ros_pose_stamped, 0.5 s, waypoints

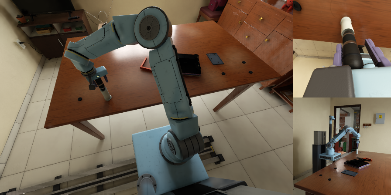R 454 345 158, 0 0 -100, 34 -94 0, 52. Base. Camera 7 168 636, 52 -13 -84, -24 -97 0
pose: {position: {x: 0.4541, y: 0.3447, z: 0.1583}, orientation: {x: 0.985, y: 0.173, z: -0.002, w: 0.002}}
gripper: {position: 0.0518}
base: {forward: 0.0000, left: 0.0000, turn_left: 0.000}

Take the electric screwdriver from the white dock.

pose: {position: {x: 0.4543, y: 0.3449, z: 0.1585}, orientation: {x: 0.985, y: 0.173, z: -0.002, w: 0.001}}
gripper: {position: 0.0118}
